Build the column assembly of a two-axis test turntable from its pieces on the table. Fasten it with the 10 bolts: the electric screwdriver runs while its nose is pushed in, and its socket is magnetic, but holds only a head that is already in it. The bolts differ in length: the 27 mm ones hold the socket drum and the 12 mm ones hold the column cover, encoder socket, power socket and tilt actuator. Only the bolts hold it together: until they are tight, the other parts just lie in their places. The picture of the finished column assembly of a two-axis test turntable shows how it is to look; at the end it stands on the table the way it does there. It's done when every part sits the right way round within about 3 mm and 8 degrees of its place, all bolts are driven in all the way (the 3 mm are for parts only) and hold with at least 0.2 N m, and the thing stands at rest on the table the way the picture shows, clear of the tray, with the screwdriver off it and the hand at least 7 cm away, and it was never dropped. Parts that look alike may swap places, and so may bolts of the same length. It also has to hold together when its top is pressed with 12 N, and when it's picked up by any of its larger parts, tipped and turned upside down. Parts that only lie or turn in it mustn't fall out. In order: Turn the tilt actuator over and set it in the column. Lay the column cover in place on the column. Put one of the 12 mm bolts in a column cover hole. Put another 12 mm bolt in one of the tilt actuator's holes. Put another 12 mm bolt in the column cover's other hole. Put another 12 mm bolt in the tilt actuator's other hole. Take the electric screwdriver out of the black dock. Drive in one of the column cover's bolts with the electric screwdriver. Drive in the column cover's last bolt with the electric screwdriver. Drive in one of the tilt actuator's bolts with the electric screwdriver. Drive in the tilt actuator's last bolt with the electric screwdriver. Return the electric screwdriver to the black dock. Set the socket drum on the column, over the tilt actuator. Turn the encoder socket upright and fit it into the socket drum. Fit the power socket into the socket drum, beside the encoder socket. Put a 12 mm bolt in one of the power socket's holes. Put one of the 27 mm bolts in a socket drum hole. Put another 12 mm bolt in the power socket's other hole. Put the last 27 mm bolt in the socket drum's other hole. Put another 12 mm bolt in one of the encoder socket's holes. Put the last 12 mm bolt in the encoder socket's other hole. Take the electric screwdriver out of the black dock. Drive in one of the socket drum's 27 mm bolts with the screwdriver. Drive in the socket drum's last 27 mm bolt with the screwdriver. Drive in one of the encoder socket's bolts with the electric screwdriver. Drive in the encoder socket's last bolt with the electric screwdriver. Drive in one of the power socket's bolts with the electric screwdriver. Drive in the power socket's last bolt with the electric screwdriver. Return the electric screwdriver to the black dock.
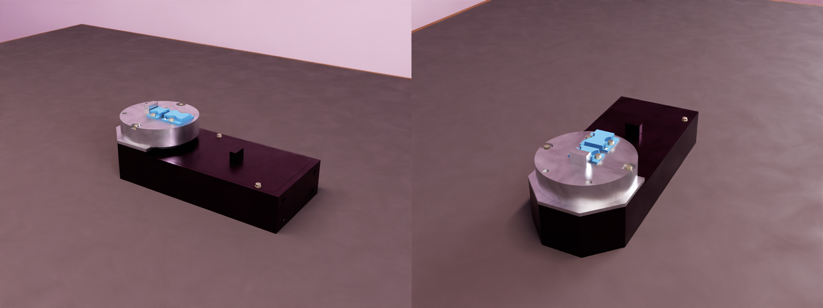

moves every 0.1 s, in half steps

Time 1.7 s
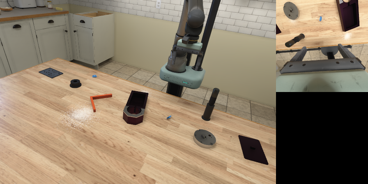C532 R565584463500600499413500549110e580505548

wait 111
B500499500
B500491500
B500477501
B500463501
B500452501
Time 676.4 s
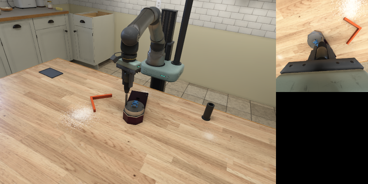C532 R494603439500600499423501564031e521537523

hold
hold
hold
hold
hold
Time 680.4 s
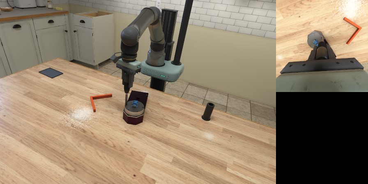C532 R494603439500600499423501564031e521537523

hold
hold
hold
hold
hold
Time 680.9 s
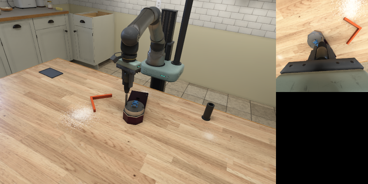C532 R494603439500600499423501564031e521537523

hold
R499508498
R499504498
R499496498
R499488498
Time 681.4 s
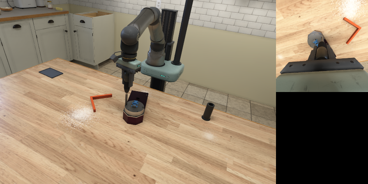C532 R494602439500600499423500564031e521538523

R502480499
R504470499
R511472494
R517478490
R522486486
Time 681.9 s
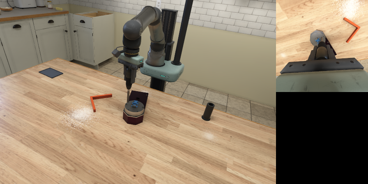C532 R496596437500600499423501564031e522538522

R522494486
R516502488
R511502494
hold
R502500499
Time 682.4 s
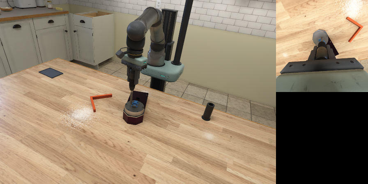C532 R500596435500600499423501564031e524539521

hold
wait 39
R501500502
R502502503
R505502506
R504502509
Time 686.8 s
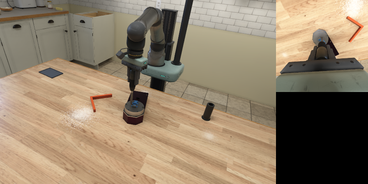C532 R500597436500600499423501564031e524538521

R504504509
R503506508
R502506506
R501504504
R501506502
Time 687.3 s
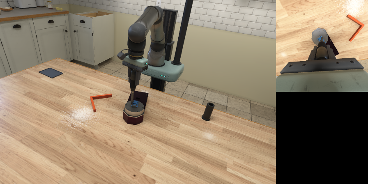C532 R501599438500600499423501564031e525536523

hold
R502502499
R504500499
R504500499
R504500499
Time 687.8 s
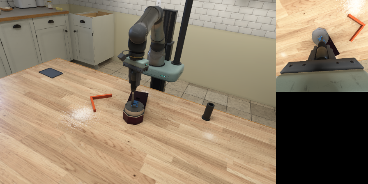C532 R502600438500600499423501564031e525536523

hold
R503500500500500500500
hold
R500500500
R498502501
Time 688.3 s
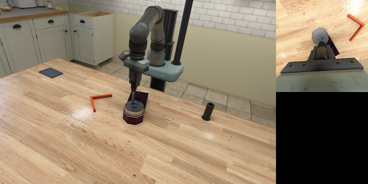C532 R502600438499600499423500564031e526536523

R500504500
R500506500
R499508498
R499508498
R499508498
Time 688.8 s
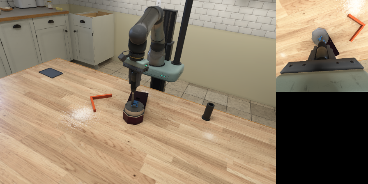C532 R502601438499600499423500564031e525536523

R500510500
hold
hold
hold
R499510498
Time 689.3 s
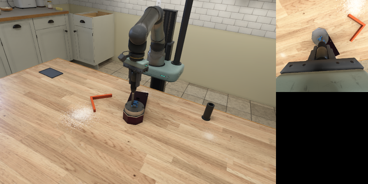C532 R502601438499600499423500564031e525536523

hold
hold
hold
hold
hold
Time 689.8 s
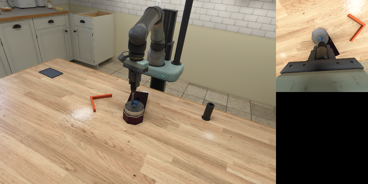C532 R502601438500600499423500564031e525536523

hold
hold
R500510500
hold
R500510500
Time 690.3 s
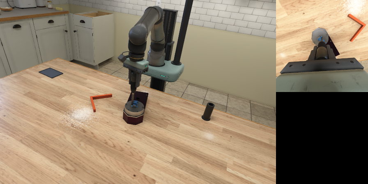C532 R502601438499600499423500564031e525536523

hold
R500510500
hold
R500510500
hold
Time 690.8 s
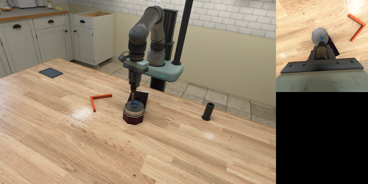C532 R502601438499600499423500564031e525536523

hold
R500510500
hold
hold
hold
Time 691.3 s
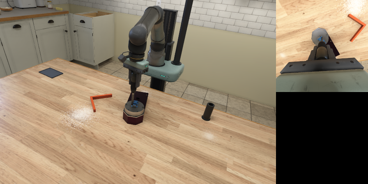C532 R502602438499600499423500564031e525536523

R498510501
hold
R500510500
hold
R499510498
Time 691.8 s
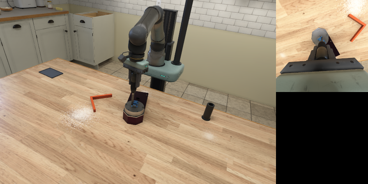C532 R502602438499600498423501564031e525536523

R499510498
R502510499
hold
hold
hold
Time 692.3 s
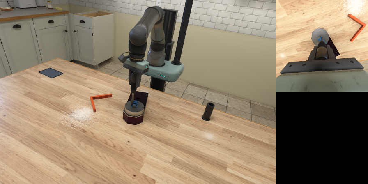C532 R502602438499600499423500564031e525536523

R502510499
R500510500
hold
R499510498
hold
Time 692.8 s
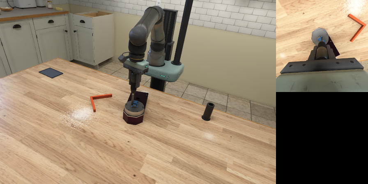C532 R502602438499600499423500564031e525536523

R500510500
hold
hold
R499510498
R499508498
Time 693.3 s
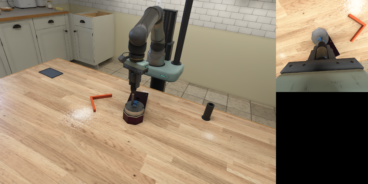C532 R502602438499600499423500564031e525536523

hold
hold
hold
hold
hold
hold
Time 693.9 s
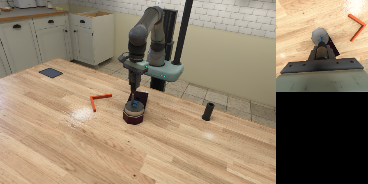C532 R502602438500600499423500564031e525536523

hold
hold
hold
hold
hold
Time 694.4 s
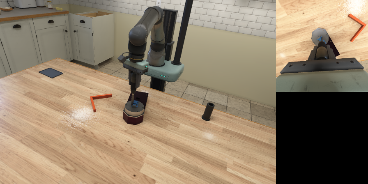C532 R502602438500600499423500564031e525536523

hold
R500504500
R500498500
R499492498
R499486498
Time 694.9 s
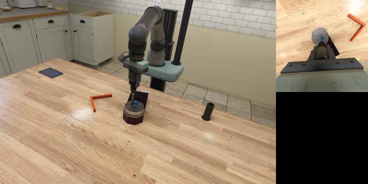C532 R502601437500600499423500564031e525536523

R500472500
R504468499
R511478494
R514488489
R514496489
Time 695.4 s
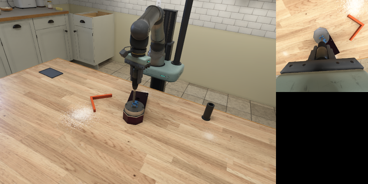C532 R504596436500600499423500564031e526537522

R513502490
R511504492
R506504495
hold
hold
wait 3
